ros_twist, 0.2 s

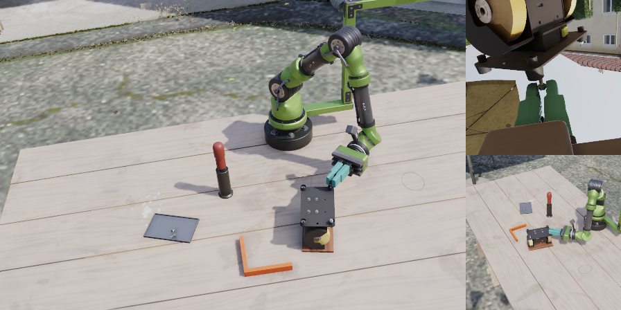R 400 54 136, 71 -71 -3, 71 71 -1, 8. Camera 1516 -245 1210, -77 2 -64, 11 99 -11

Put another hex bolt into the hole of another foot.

twist: {linear: {x: -0.008, y: 0.016, z: -0.005}, angular: {x: 0.00, y: 0.00, z: 0.00}}
gripper: {position: 0.000}
